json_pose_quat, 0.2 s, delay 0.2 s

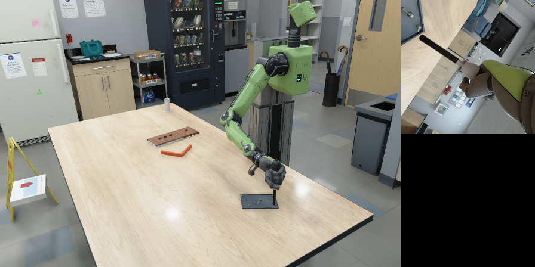R 597 -496 149, 76 -65 -4, 65 76 -2, 0, tips 35 63 103, 20 37 69, 6 36 69, -9 32 63. Base. Camera 1378 -1099 778, -85 35 -40, 40 92 -4
{"arm": {"position": [0.597, -0.496, 0.149], "rotation": [0.647, 0.242, 0.680, -0.246], "gripper": 0.000, "thumb": [0.035, 0.063, 0.103], "index": [0.020, 0.037, 0.069], "middle": [0.006, 0.036, 0.069], "ring": [-0.009, 0.032, 0.063]}, "base": [0.000, 0.000, 0.000]}

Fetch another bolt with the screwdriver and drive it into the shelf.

{"arm": {"position": [0.595, -0.495, 0.154], "rotation": [0.645, 0.243, 0.682, -0.246], "thumb": [0.034, 0.065, 0.102], "index": [0.021, 0.044, 0.057], "middle": [0.005, 0.046, 0.057], "ring": [-0.011, 0.043, 0.054]}}
